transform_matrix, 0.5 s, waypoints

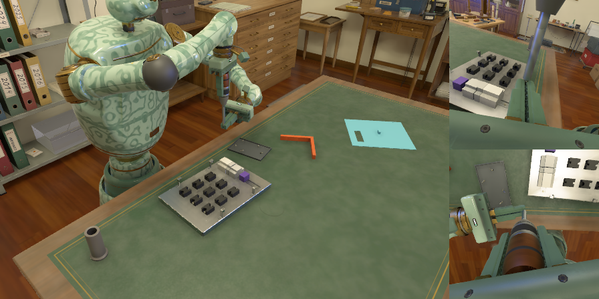R 437 53 280, 0 0 -100, 0 -100 0, 38. L 437 62 138, -8 -98 -15, -100 8 0, 2. Base. Camera 930 -903 775, -38 73 -57, 89 45 -1
right matrix: 1.000 0.000 0.003 0.437 0.000 -1.000 -0.003 0.053 0.003 0.003 -1.000 0.280; gripper: 0.038
left matrix: -0.012 -0.997 -0.082 0.437 -0.154 0.083 -0.985 0.062 0.988 0.001 -0.155 0.138; gripper: 0.002
base: 0.000 0.000 0.000

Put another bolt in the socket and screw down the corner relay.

right matrix: 0.764 -0.646 0.008 0.438 -0.646 -0.764 -0.005 0.053 0.009 -0.001 -1.000 0.280; gripper: 0.028
left matrix: -0.016 -0.996 -0.086 0.436 -0.188 0.088 -0.978 0.063 0.982 0.001 -0.189 0.140; gripper: 0.000
base: 0.000 0.000 0.001
